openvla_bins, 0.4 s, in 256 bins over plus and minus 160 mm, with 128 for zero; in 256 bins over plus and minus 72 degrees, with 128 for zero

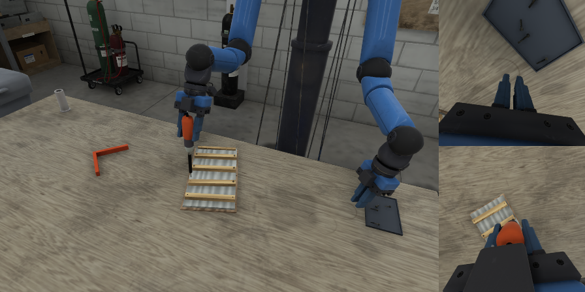R -93 -34 843, -18 94 28, -91 -26 31, 39. L 411 162 829, -23 78 58, 24 62 -75, 12. Base. Camera 665, 1 -82 -58

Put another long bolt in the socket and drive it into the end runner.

128 128 128 128 128 128 3 148 140 117 112 178 145 34 128 128 128
